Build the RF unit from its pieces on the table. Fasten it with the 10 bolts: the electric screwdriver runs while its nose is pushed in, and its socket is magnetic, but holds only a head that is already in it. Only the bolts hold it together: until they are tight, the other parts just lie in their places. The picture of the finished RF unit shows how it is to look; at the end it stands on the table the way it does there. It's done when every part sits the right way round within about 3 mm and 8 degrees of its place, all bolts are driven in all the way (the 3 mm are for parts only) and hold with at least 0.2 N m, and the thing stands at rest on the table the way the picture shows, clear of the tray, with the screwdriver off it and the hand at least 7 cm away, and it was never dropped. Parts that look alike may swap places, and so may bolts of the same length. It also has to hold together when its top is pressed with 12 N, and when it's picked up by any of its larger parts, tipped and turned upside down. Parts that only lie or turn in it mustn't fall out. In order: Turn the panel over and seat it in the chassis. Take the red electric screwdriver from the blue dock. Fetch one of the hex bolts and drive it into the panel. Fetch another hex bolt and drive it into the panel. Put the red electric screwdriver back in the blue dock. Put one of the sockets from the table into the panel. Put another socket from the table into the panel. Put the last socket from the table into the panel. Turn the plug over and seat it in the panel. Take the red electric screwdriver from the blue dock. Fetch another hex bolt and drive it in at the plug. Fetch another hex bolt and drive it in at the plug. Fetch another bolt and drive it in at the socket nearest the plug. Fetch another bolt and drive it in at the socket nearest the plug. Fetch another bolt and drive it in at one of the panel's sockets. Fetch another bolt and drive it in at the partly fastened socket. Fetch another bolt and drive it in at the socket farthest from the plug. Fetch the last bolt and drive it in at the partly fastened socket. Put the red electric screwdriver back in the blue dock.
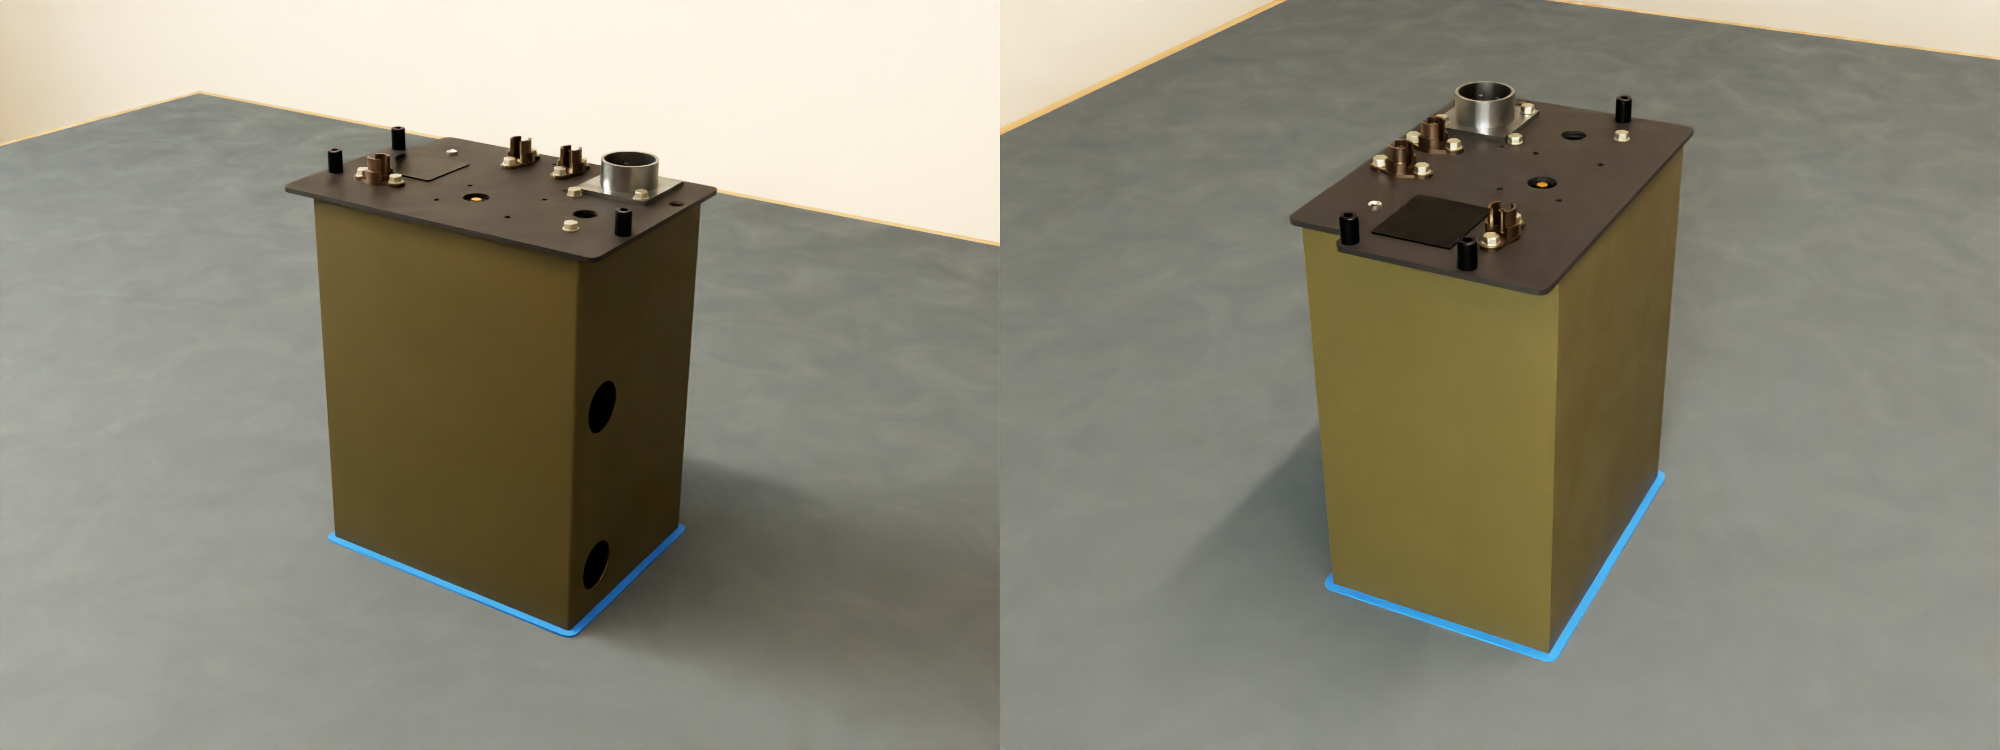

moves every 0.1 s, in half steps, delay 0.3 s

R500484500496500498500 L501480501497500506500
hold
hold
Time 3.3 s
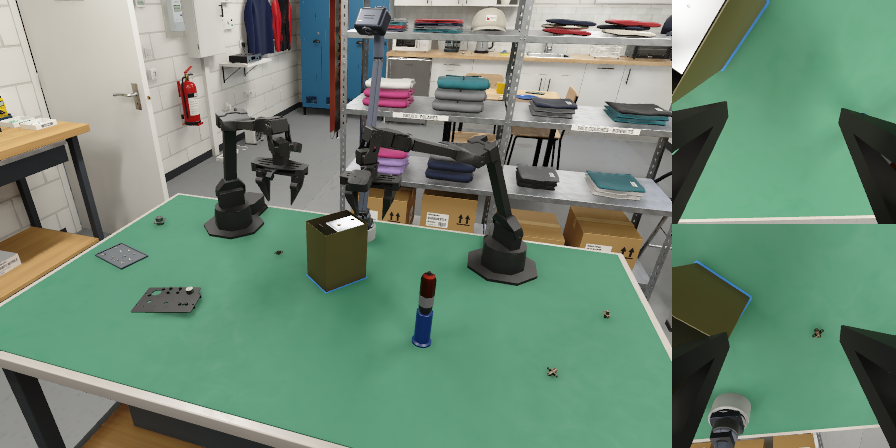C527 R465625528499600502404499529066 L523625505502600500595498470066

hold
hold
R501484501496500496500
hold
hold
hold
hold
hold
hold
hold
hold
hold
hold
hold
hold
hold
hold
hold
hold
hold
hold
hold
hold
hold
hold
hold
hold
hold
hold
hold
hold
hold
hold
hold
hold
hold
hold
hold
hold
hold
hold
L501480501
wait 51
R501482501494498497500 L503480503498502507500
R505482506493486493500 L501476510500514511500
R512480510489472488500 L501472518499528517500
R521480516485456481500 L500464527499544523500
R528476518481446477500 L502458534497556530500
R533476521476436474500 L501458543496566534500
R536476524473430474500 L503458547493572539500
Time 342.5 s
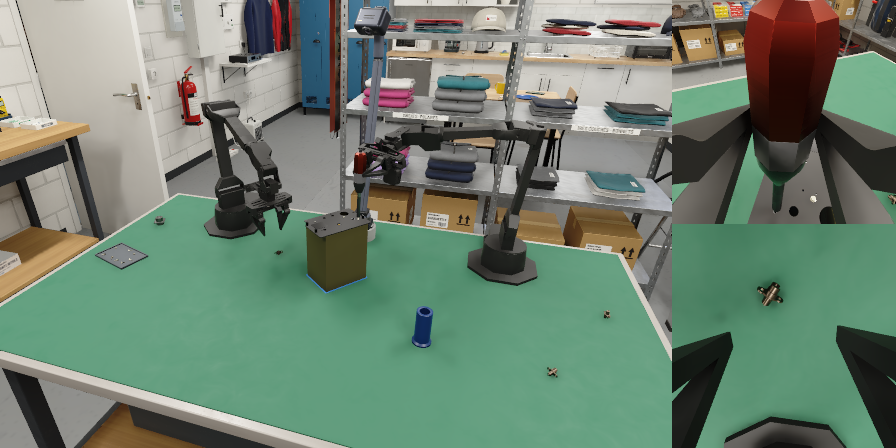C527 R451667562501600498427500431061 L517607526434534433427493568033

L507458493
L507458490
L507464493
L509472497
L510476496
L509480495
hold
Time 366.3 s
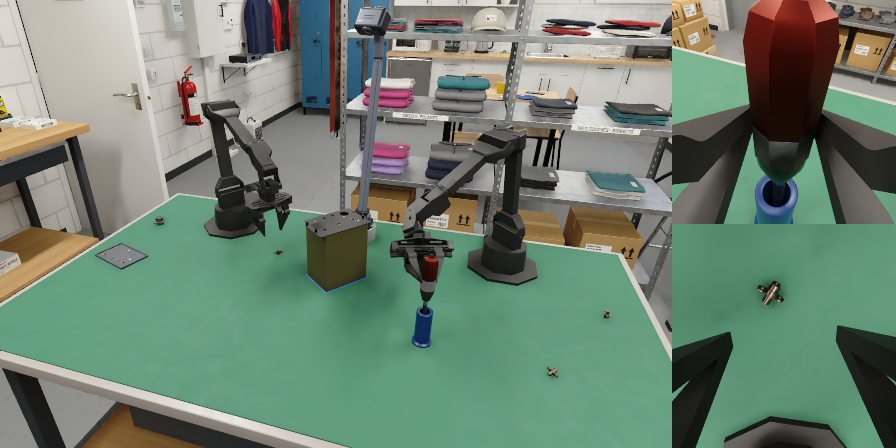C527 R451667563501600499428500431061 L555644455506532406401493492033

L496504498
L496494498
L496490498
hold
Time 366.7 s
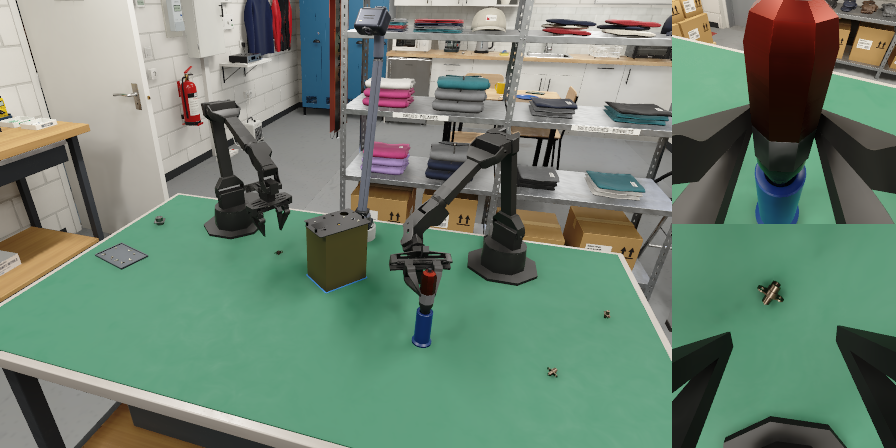C527 R451667563501600499428500431061 L556653455506533406401495492033

hold
hold
hold
L497486500496500501529
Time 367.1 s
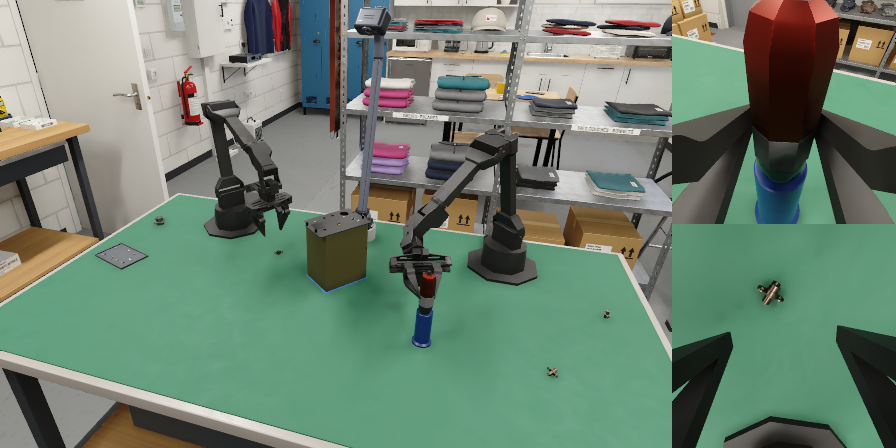C527 R451667563501600499428500431061 L556654455506532406400495492033

hold
hold
hold
hold
hold
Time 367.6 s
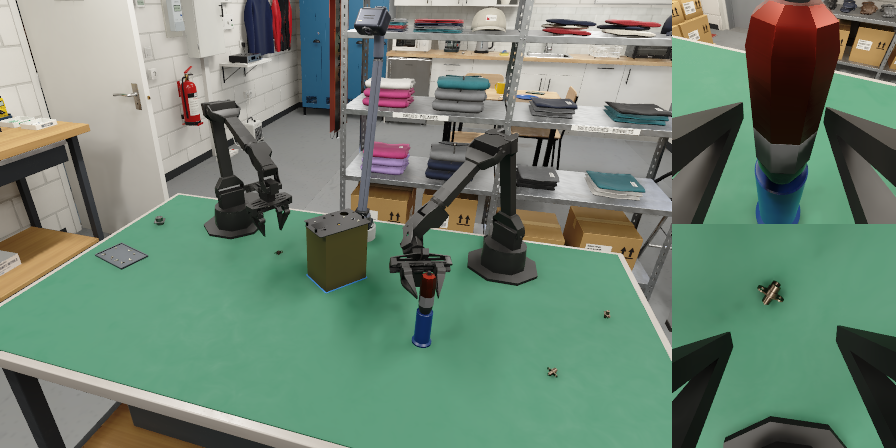C527 R451667563501600499428500431061 L556653455506532405400495492052

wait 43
R504492496499500499460 L496486501
R505492493506508497460 L498478515
R506492489516522496463 L500468535497500503500
R506498486528538498500 L499458564498498504500
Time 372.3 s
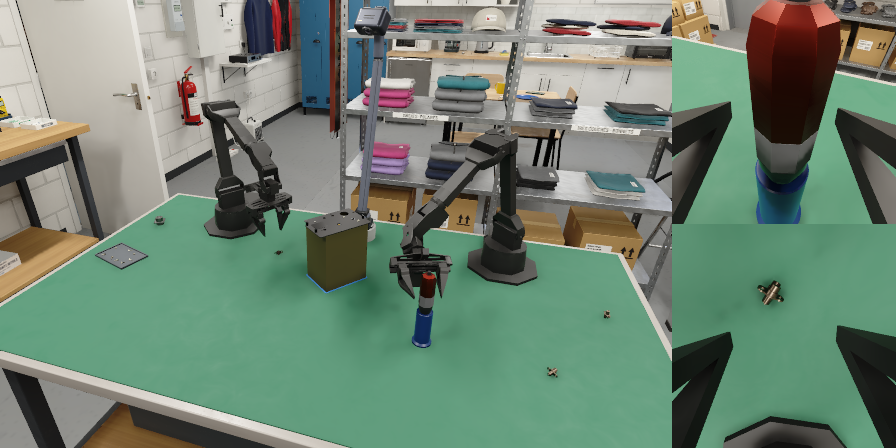C527 R451667563501600499428500431061 L556653455506532405400495492062

R508506485540552501500 L498450583500496508500
R510514490548560505500 L508448580506482527500
R513522493553562508500 L520448563514466547500
R517528492556556511500 L537454540520450563500
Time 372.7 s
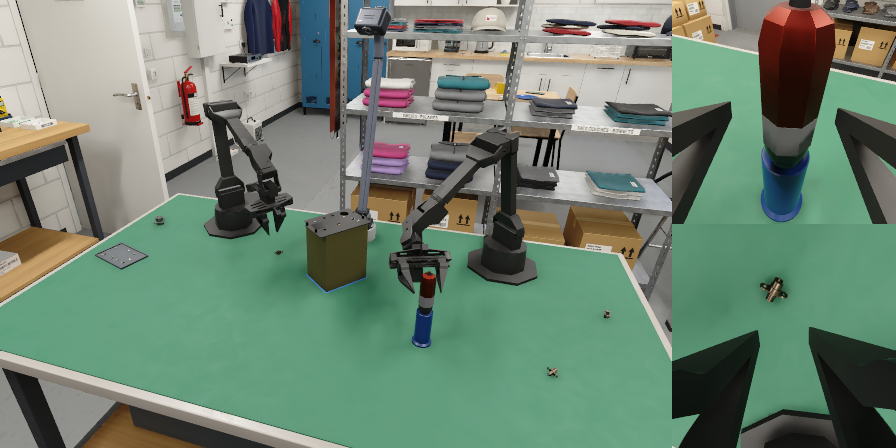C527 R451668562501600509420506440025 L556652460508532406401495490062

R520532489555548512500 L542456524523442569500
R522536482549532509500 L540462517526440569500
R523540478541516503500 L544468509526438566500
R518540478528506501500 L542472502526436566500
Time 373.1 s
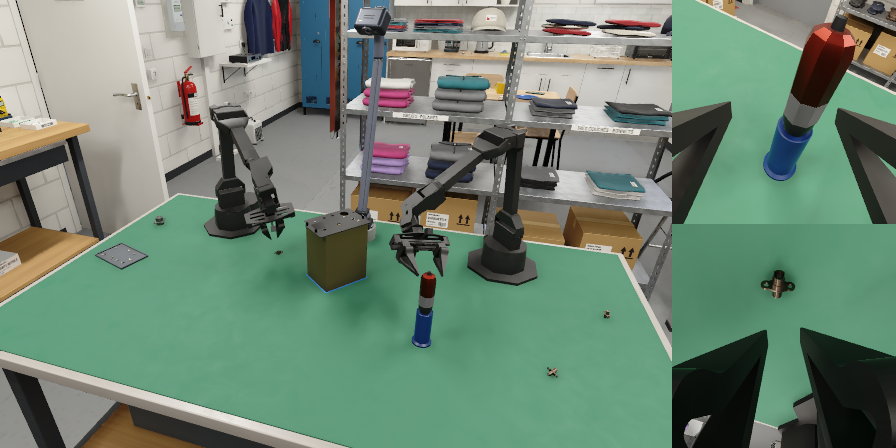C527 R453673562503593538405514472019 L560648470516542411407477472062

R510538485516500499500 L540474496524434565500
R507524490 L537474493523434563500
L536474489523432563500
R505500490 L533472483520432563500
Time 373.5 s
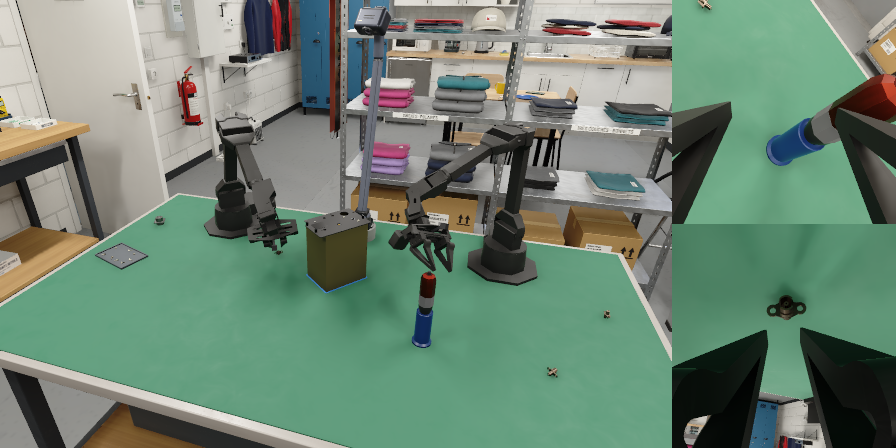C527 R455680561504582557402515485019 L567647472527562426433457439062

L532472476519430562500
L534478463518428557500
L536484453516428556500
L540486441514426553500
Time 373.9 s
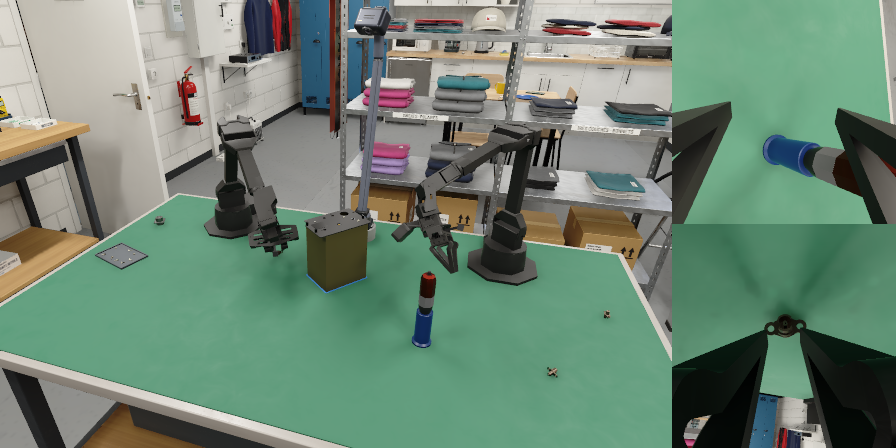C527 R455683561503581559402515485019 L573646471529580447474453415062

L545488434511424550500
L552490424510422548500
L560490417508422547500
L570496411505420544500
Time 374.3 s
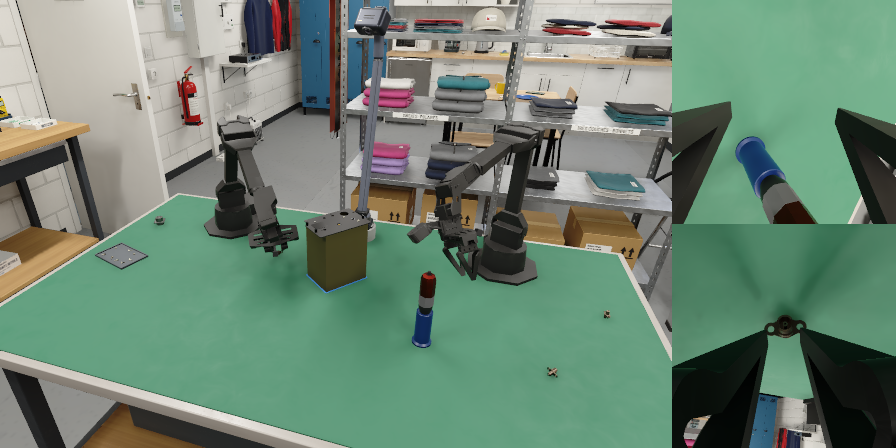C527 R455683561503581559402515485019 L580646465523592467521462410062

L577504407504420540500
L583512407504422534500
L587520408504424531500
L588528416506428527500
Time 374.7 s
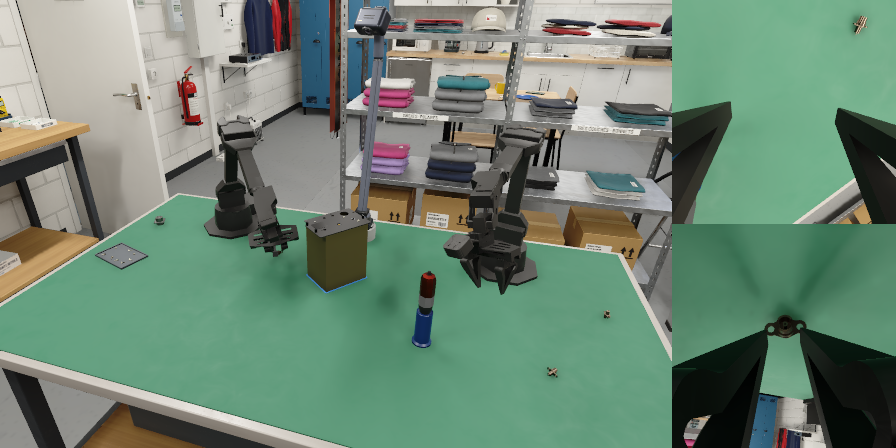C527 R455683561503581559402515485019 L590648453512597481564477427062

L588534424506432524500
L579540435506440519500
L568542447507448513500
L555542457505458509500
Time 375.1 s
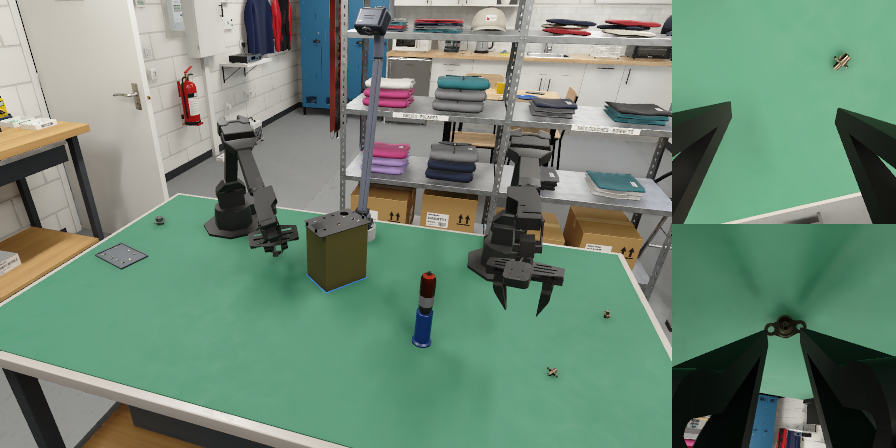C527 R455683561503581559402515485019 L603654441504599490591492459062

L544536465504464507500
L535530470503472506500
L529520476503478506500
L522508480500486503500
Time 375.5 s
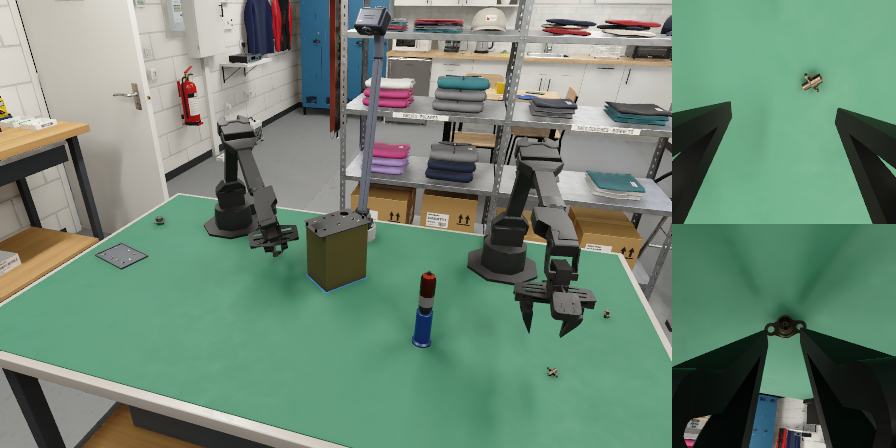C527 R455683561503581559402515485019 L614663434499600497599500486062

hold
L506488486496494501500
hold
hold
